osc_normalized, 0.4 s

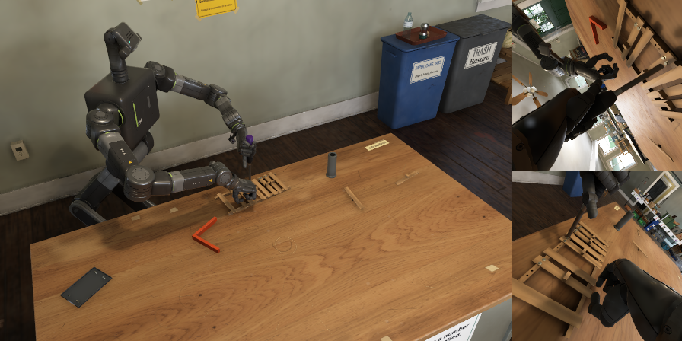R 547 -134 802, -1 0 -100, 68 74 0, 3, tips 18 34 106, 18 60 107, 6 43 75, -10 40 66, -21 39 59. L 579 13 936, 94 -16 -30, 19 98 8, 0, tips 64 -97 79, 21 -30 72, 5 -27 62, -11 -25 57, -29 -45 74. Base. Camera 1017 -1468 2001, -24 77 -59, 96 27 -5

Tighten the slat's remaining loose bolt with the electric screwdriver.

[0.000, 0.000, 0.000, 0.000, 0.000, 0.000, 0.93, 0.000, 0.000, 0.000, 0.000, 0.000, 0.000, 0.000, 0.000, 0.000, 0.000, 0.000, 0.000, 0.000, 0.000, 0.000, -0.008, 0.009, 0.006, -0.013, -0.016, 0.002, 1.00, 0.000, 0.000, 0.000, 0.000, 0.000, 0.000, 0.000, 0.000, 0.000, 0.000, 0.000, 0.000, 0.000, 0.000, 0.000, 0.000, 0.000, 0.000]
